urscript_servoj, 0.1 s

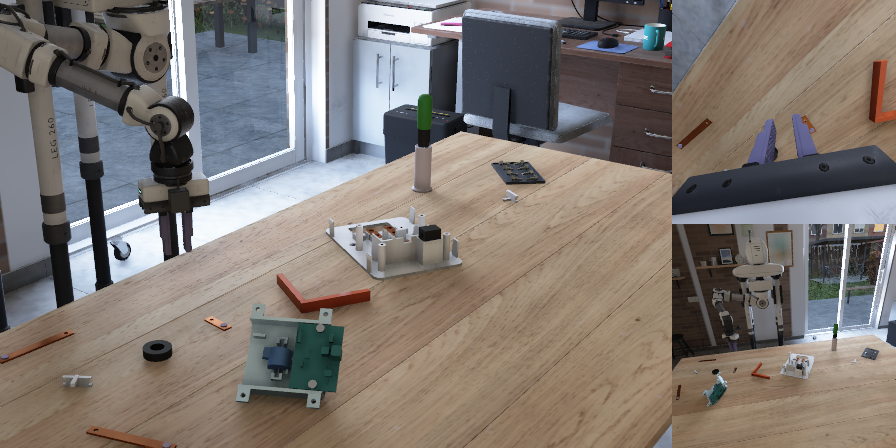R joints 91 107 -104 117 100 -71 -128, 596 -250 123, -1 0 -100, 49 87 0, 24. Torso joints 644. Base. Camera 1749 -1290 779, -57 73 -37, 79 61 0
servoj([1.5850, 1.8689, -1.8115, 2.0402, 1.7427, -1.2349, -2.2400])
rq_move(199)
set_torso([0.644])
set_base([0.000, 0.000, 0.0000])

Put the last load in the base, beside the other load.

servoj([1.5723, 1.8605, -1.8156, 2.0269, 1.7375, -1.2370, -2.2609])
rq_move(180)
